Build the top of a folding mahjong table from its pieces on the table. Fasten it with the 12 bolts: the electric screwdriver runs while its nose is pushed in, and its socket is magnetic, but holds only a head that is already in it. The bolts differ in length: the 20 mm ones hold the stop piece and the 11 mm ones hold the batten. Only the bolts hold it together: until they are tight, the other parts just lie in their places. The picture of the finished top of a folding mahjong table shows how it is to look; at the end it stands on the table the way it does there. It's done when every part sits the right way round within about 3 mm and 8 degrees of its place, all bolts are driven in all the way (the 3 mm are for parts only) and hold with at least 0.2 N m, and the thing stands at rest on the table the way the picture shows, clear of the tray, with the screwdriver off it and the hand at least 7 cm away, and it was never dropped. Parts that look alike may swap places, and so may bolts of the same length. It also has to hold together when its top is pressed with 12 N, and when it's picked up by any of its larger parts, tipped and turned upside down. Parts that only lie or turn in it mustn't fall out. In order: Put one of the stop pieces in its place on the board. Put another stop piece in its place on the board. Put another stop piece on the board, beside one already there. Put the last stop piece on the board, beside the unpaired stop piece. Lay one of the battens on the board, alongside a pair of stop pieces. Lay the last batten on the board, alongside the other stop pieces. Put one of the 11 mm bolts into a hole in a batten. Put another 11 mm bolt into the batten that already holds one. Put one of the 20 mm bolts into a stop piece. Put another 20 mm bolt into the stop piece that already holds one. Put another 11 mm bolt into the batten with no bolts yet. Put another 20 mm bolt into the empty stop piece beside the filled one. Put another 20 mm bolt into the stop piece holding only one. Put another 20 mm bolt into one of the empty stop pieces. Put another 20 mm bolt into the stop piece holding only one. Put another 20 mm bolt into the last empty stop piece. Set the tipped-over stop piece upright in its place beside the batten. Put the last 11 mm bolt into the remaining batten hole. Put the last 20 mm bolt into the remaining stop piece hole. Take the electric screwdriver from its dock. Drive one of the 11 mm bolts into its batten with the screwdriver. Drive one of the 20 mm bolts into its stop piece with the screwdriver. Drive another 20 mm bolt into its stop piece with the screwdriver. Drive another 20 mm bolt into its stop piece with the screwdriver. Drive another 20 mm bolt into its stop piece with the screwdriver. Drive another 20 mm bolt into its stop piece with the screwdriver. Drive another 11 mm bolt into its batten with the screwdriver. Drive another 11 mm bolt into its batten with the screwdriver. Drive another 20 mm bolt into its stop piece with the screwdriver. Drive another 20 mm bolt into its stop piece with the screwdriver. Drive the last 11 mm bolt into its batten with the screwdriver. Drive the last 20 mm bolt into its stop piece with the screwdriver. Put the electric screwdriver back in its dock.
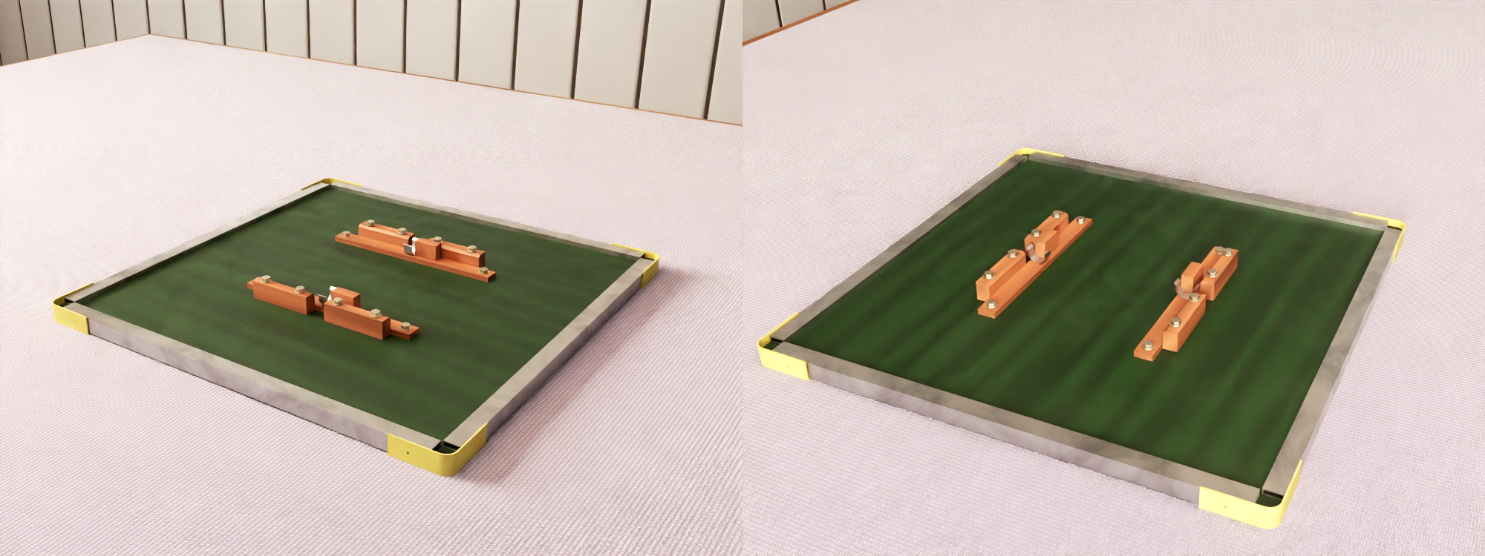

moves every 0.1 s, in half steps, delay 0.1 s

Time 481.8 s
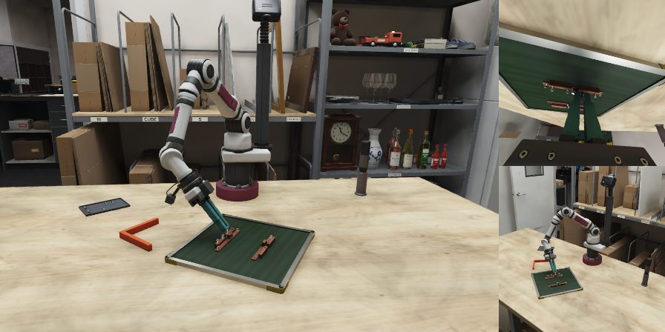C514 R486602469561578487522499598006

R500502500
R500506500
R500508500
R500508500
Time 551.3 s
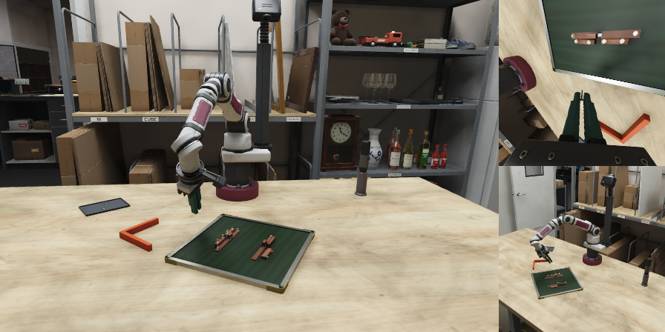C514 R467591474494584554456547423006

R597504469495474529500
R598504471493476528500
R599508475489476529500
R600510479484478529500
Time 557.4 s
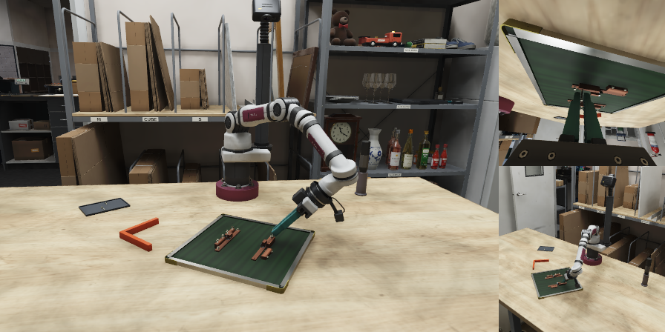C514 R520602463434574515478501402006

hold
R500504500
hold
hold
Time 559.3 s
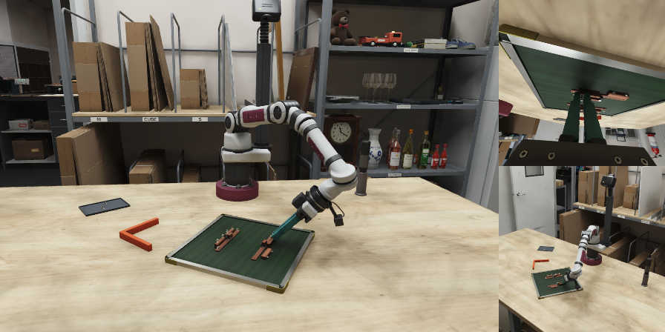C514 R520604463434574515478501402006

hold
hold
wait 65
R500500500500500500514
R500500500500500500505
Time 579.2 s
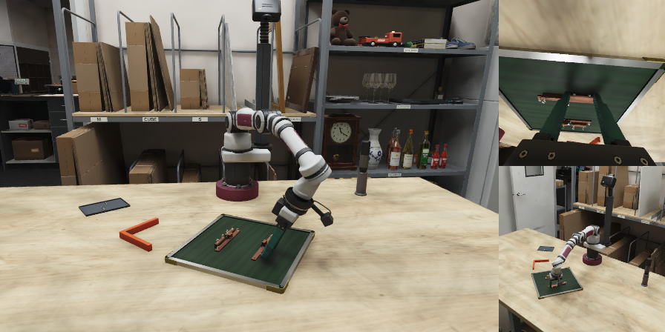C514 R516605444463591517460501408045

R460456513519490458500
R453464516519490449500
R449472519516492446500
R448478520511492446500
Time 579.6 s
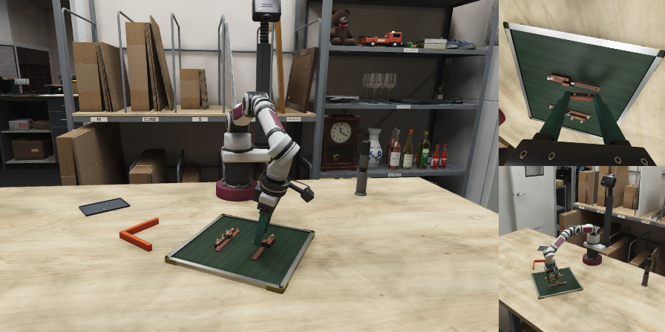C514 R509596447487596525470520407045

R446484520507494445500
R446488522500498445500
R446492522494500445500
R447496524490504446500
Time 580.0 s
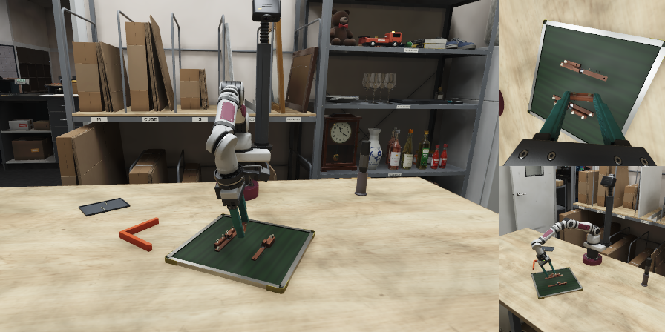C514 R498593451524593529484533407045

R450498525487506448500
R451500525483510451500
R453504524478514453500
R456510525476520455500
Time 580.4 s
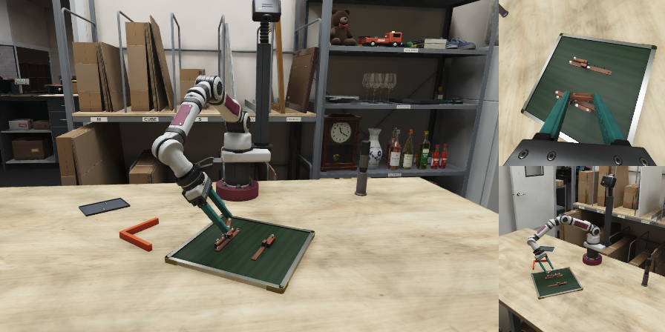C514 R487592456558580518492527404045

R458514525473524458500
R458516525473528463500
R460520524473530469500
R465530522474532473500
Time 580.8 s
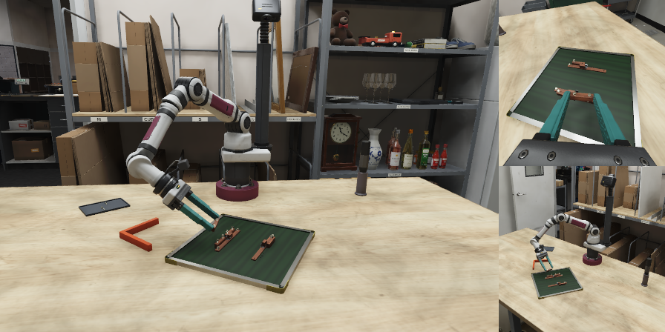C514 R478594461580559492481512403045

R474534517478528480500
R483534512484520489500
R492526507492512494500
R497514503497506497500
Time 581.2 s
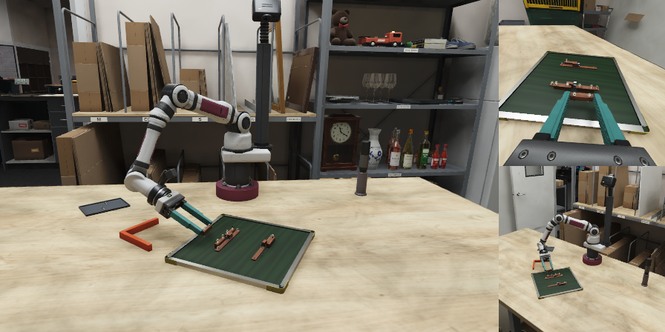C514 R472601465584544467463501407045

hold
hold
hold
hold
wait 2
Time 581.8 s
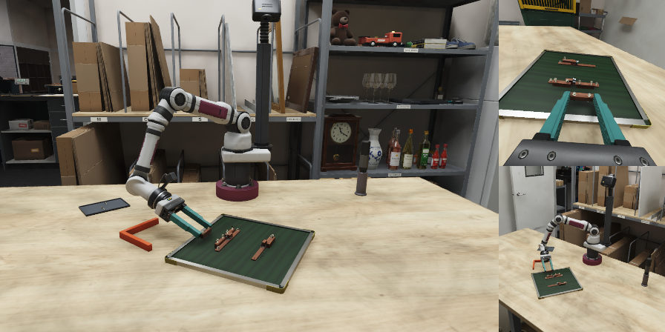C514 R472603465583542464461500408045

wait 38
R502502499
R504508499497500499500
R504512501
R503512501
R500510500
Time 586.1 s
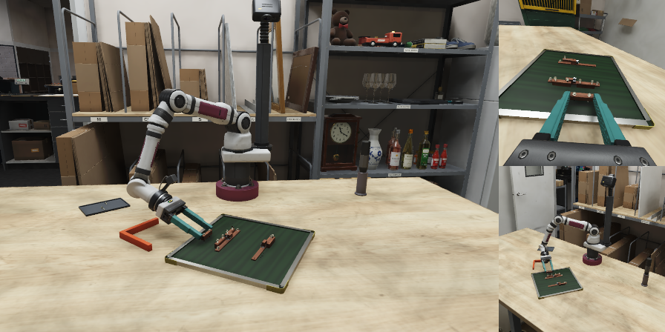C514 R472604465584541464461499408045

R500508500
R500508500
R500506500
R500504500
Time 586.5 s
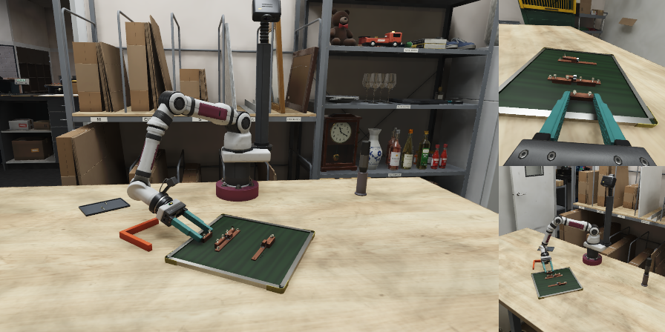C514 R472606465584541464461499408045

hold
hold
hold
hold
hold
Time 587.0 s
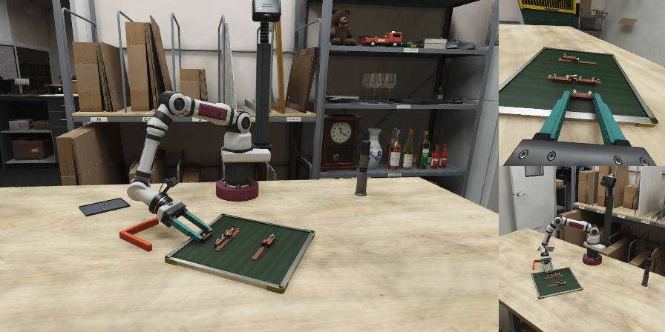C514 R472606465584541464461499408045

hold
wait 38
R500502500501500502515
hold
hold
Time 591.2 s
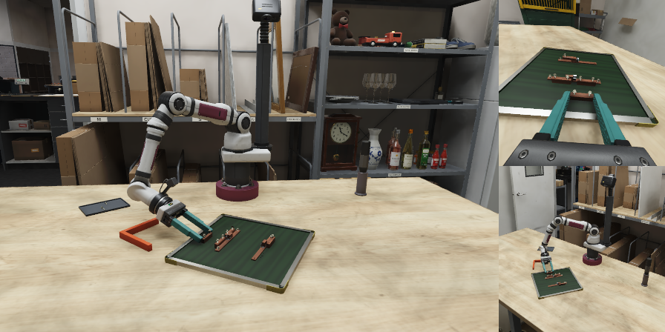C514 R472606465584541464461499408045

hold
R500496500
R500480500501498502500
R500466500504496505500
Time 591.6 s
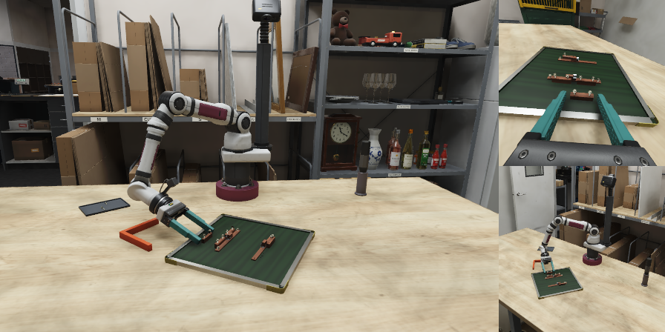C514 R472606465583542464461499408060

R502472499515488518500
R504486499526482533500
R503494497531480542500
R503496497530484545500
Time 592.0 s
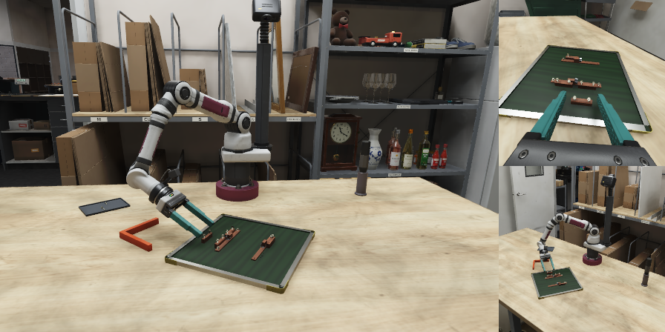C514 R473601465580555475467504406060

R503498497527488548500
R504500499524492551500
R504500499522496552500
R504500499518498553500
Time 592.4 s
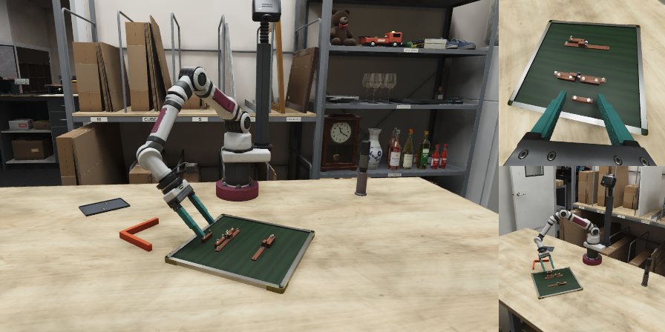C514 R474601465558582495473513405060

R503502497512502555500
R503504497505506558500
R504506499498508556500
R504508499494510546500
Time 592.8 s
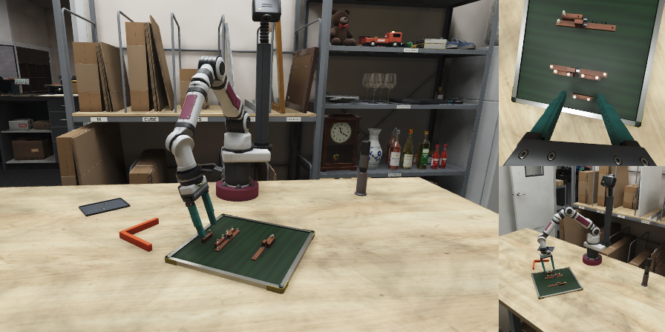C514 R475601464522597503467511406060

R504504499494506527500
hold
hold
R501502502500502500500
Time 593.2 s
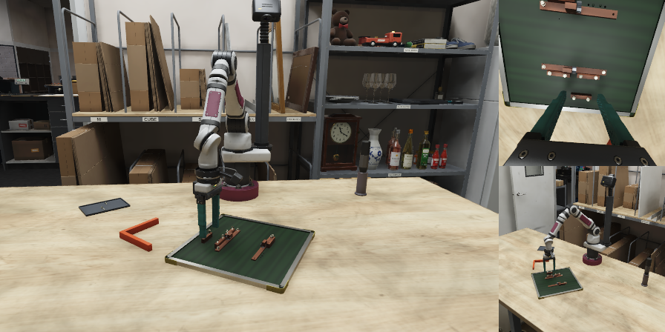C514 R475602464500600499463500407060

hold
hold
hold
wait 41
R498508501503500501500
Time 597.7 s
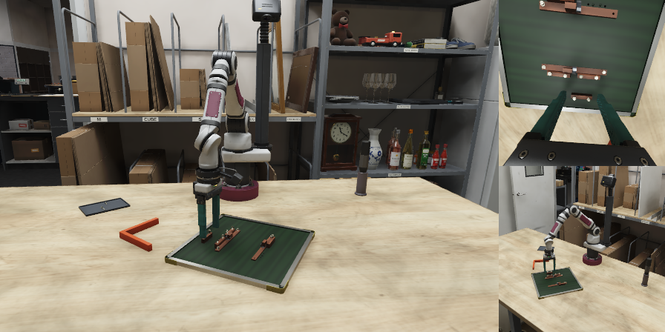C514 R475602464500600499462500408060

R498514501
R498518501
R499514498
R499512498
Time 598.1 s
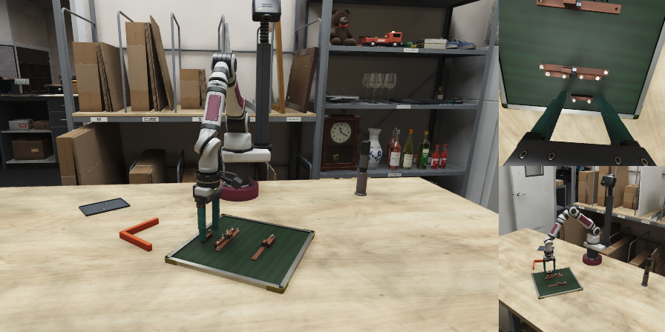C514 R475605464500600501462501408060

R500510500
R500510500
R500506500500500500494
hold
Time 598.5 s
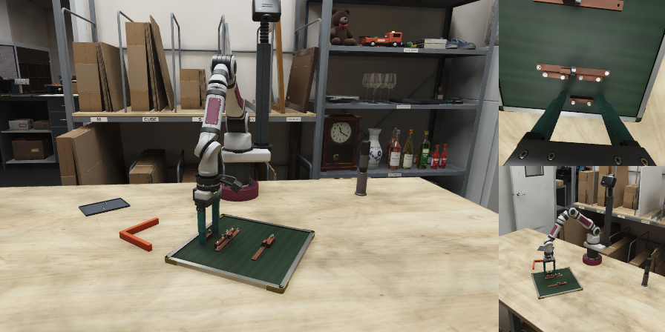C514 R475607464500600501462501408060

R500500500
R500500500500500500494
hold
R500500500500500500494
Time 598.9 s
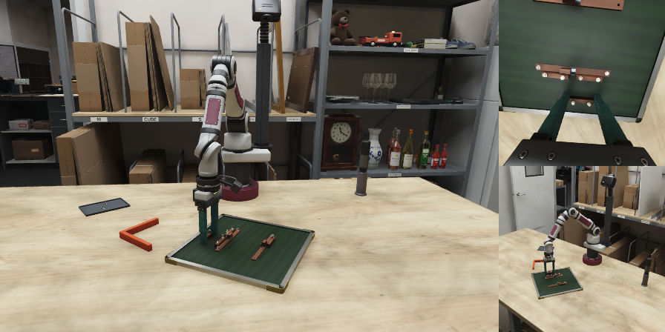C514 R475607464500600501462501408048

hold
R500500500500500500494
hold
hold
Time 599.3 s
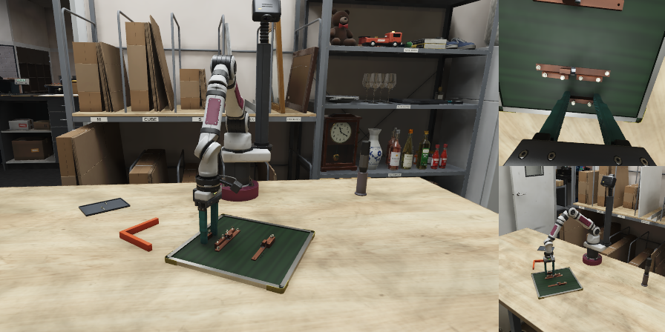C514 R475607464500600501462501408046

hold
hold
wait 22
R500498500
R502480499
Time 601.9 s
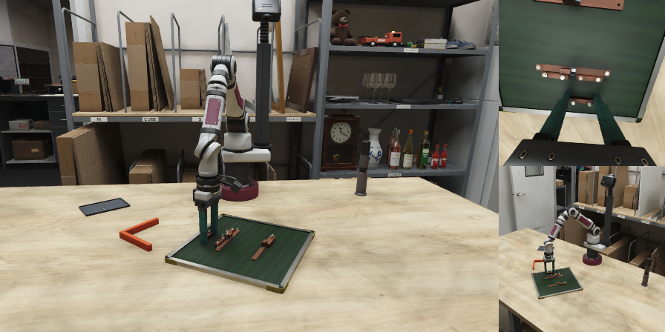C514 R475607464500600501462501408046

R506460498
R521444489
R540440476
R563448462
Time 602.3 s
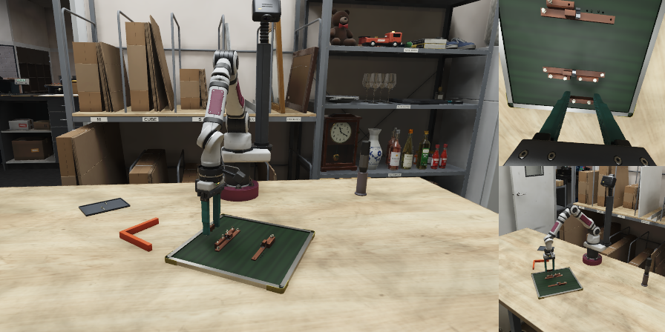C514 R478599462500600500462500408046

R581462454
R595482449
R597498450
R595514457
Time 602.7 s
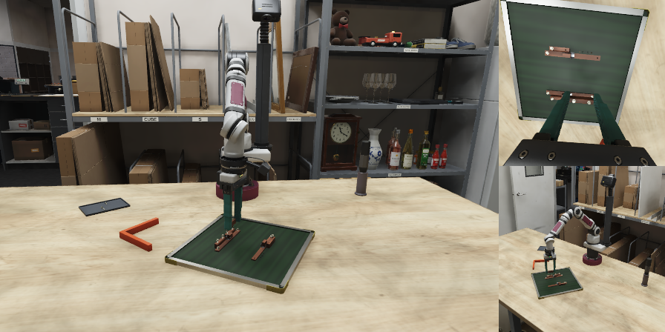C514 R495592453499600501462501408046

R587526464
R571536472499498498500
R554542480
R534542488
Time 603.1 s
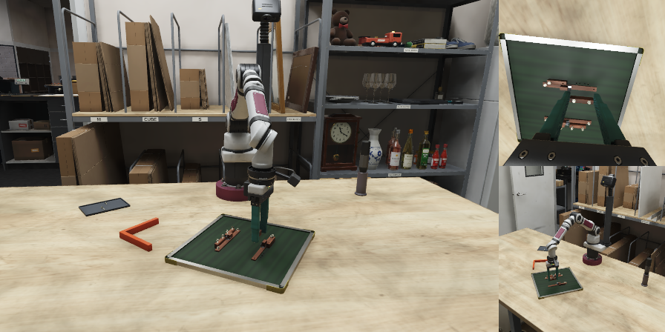C514 R511597446499600502462501407046

R519538494
R508524497
hold
hold
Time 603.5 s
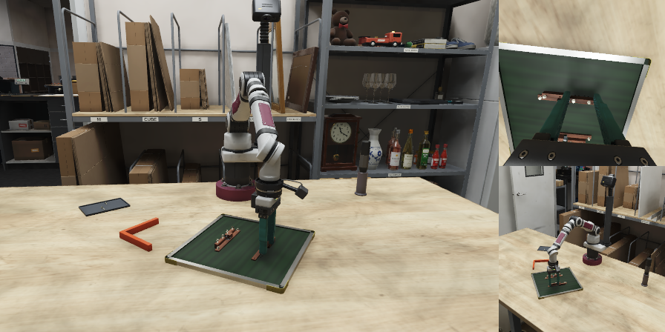C514 R514603445500600501463501407046

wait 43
R501502497498502501500
R501504497497502499500
R500508500
R500508500
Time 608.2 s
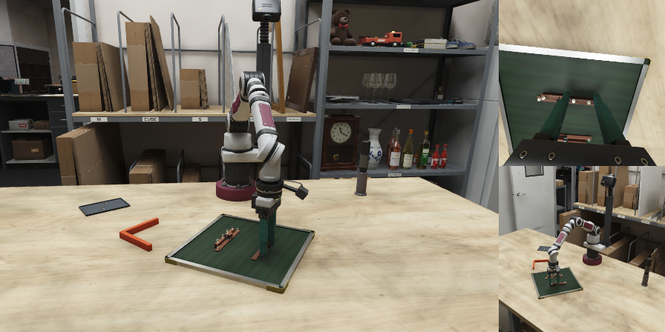C514 R515604445500600500462500408046

R498508501
R496508501
R496506501
R498506501
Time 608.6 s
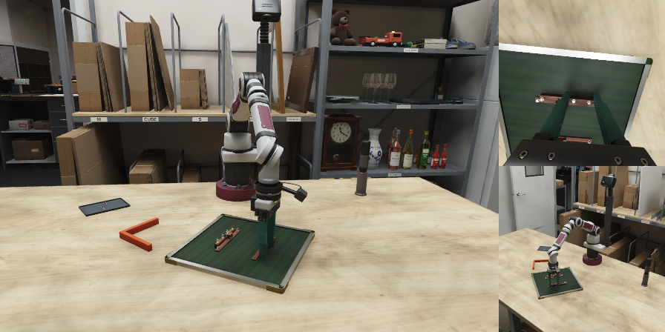C514 R514606445500600500462500408046

R498506501
R500508500
R500508500
R500506500
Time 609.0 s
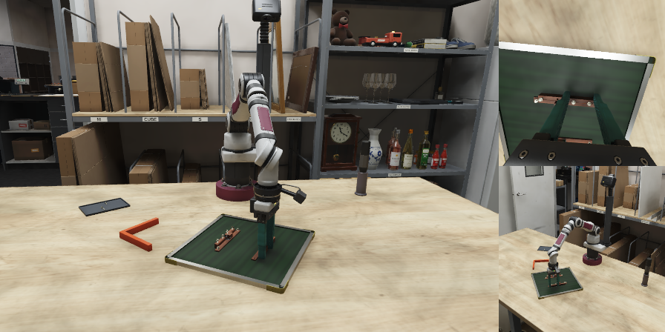C514 R514607445500600500462500408046

hold
hold
hold
hold
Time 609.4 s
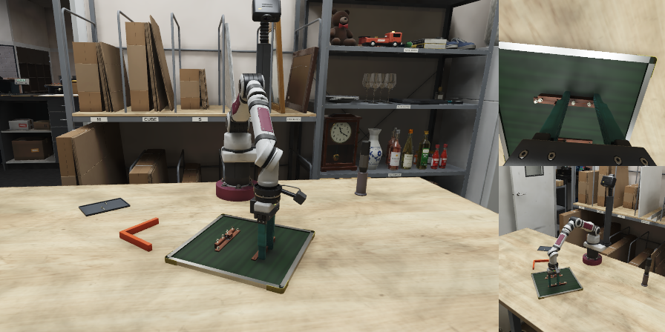C514 R514607445500600500462500408046

hold
hold
hold
hold
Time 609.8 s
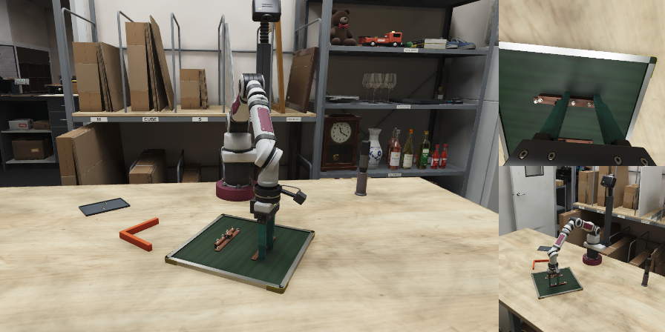C514 R514607445500600500462501408046

hold
hold
hold
hold
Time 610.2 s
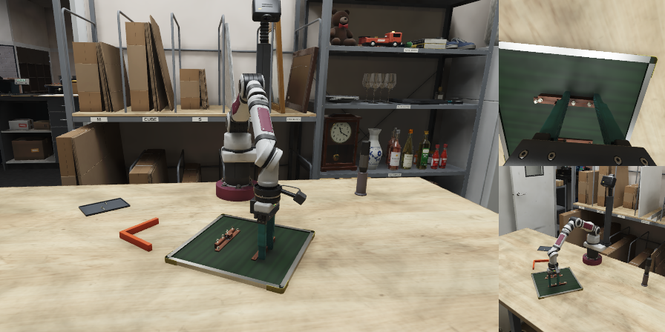C514 R514607445500600501462501408046

hold
hold
hold
hold
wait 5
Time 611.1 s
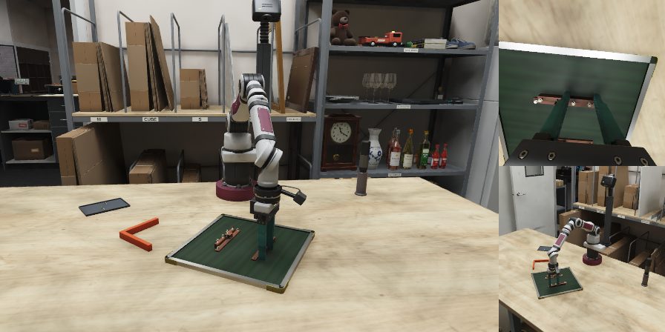C514 R514607445500600500462501408046

hold
hold
hold
hold
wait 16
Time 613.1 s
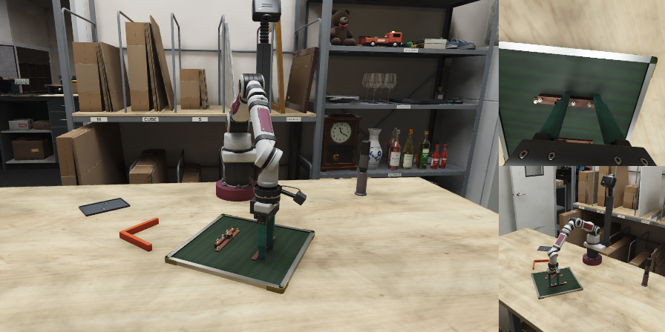C514 R514607445500600500462501408046

hold
hold
hold
hold
R500502500500500500514
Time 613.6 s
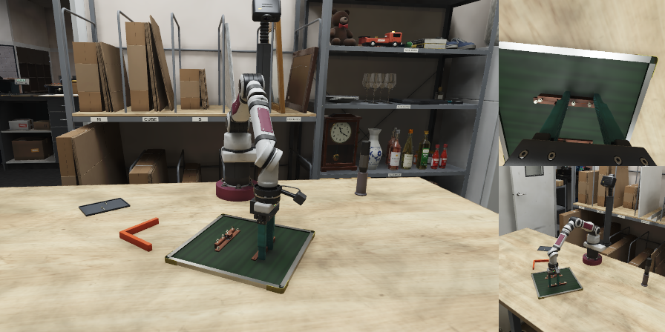C514 R514607445500600500462501408046

R500502500500500500504
hold
hold
hold
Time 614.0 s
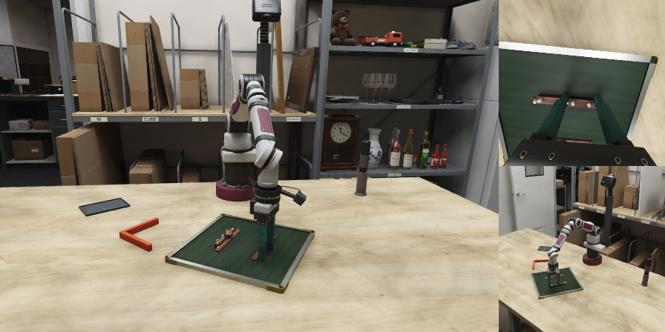C514 R514608445500600501462501408050

R500494500
R500490500
R500484500
R500480500
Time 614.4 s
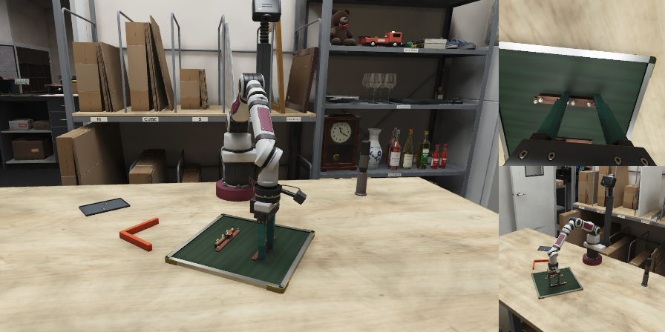C514 R514607445500600500462500408050

R500476500
R500474500
R500482500
hold
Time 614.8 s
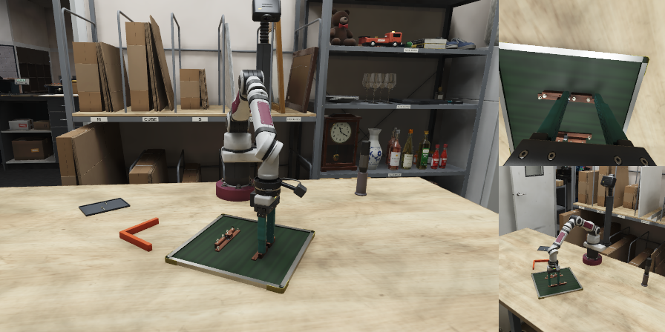C514 R514602445500600500462500408050

R500498500
hold
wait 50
R500498500
R490488501497502499500
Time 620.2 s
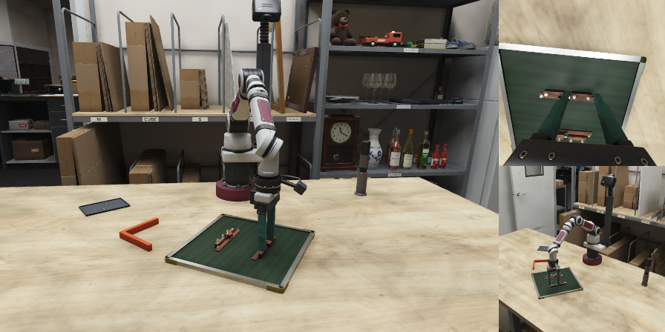C514 R514601445500600500462501408050

R474478505496504495500
R449472511496506493500
R430474517494508494500
R413476523493510492500
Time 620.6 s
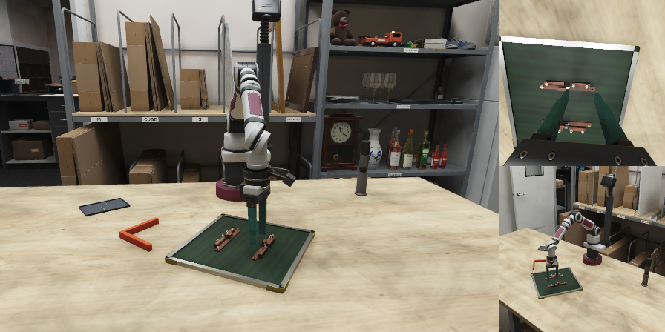C514 R507597447504600497459499409050

R402480529493510492500
R397484533493510492500
R398486536493510492495
R399488538493510492500
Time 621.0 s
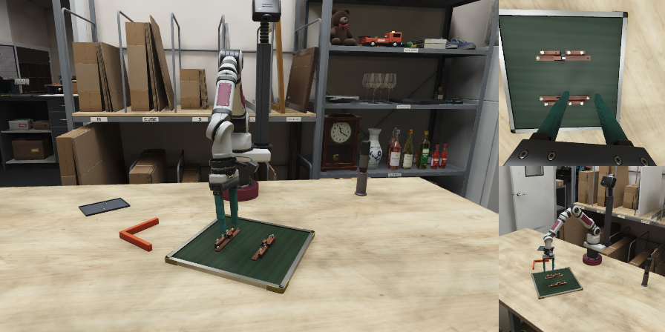C514 R487593453510599491452497412050

R400490540495510491494
R400492542495510491500
R402492546493510492494
R400494547494510494500
